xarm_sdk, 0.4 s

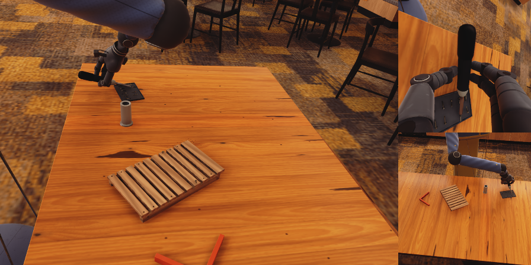R 585 268 67, -30 49 -82, 24 87 43, 23, tips 0 -24 176, 15 21 178, -15 21 178. Base. Camera 275 -962 708, 46 67 -58, 86 -50 10
arm.set_servo_cartesian([584.6, 268.4, 67.5, 152.2, -22.2, 176.2])
arm.set_gripper_position(128)
arm.move_thumb(0.0, -24.4, 176.1)
arm.move_index(15.2, 21.3, 177.6)
arm.move_middle(-15.2, 20.9, 177.9)
base.move(0.0, 0.0, 0.0)

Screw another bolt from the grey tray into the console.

arm.set_servo_cartesian([565.6, 269.0, 75.0, 146.5, -22.3, 176.1])
arm.set_gripper_position(45)
arm.move_thumb(0.0, -2.9, 167.4)
arm.move_index(15.2, 6.0, 172.3)
arm.move_middle(-15.2, 3.0, 171.1)
base.move(-0.1, 0.0, 0.0)
